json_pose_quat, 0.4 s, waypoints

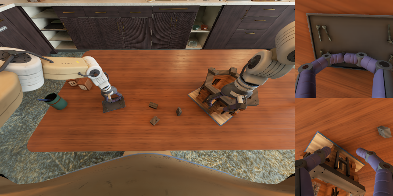R 329 -340 172, 0 0 -100, 38 92 0, 48, tips 0 -33 146, 0 32 147. L 471 220 2, 4 -11 -99, -37 92 -11, 0, tips 0 7 129, 0 -6 130. Base. Head 0 55. Camera 95 -1 582, 57 0 -82, 0 -100 0
{"right": {"position": [0.329, -0.340, 0.172], "rotation": [0.002, -0.194, -0.981, -0.002], "gripper": 0.048, "thumb": [0.000, -0.033, 0.146], "index": [0.000, 0.032, 0.147]}, "left": {"position": [0.471, 0.220, 0.002], "rotation": [0.011, -0.191, 0.980, -0.056], "gripper": 0.000, "thumb": [0.000, 0.007, 0.129], "index": [0.000, -0.006, 0.130]}, "base": [0.000, 0.000, 0.000], "head": [0.000, 0.961]}

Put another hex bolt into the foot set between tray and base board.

{"right": {"position": [0.330, -0.340, 0.172], "gripper": 0.049}, "left": {"position": [0.469, 0.217, 0.036], "thumb": [0.000, 0.003, 0.126], "index": [0.000, 0.000, 0.127]}, "head": [0.001, 0.961]}
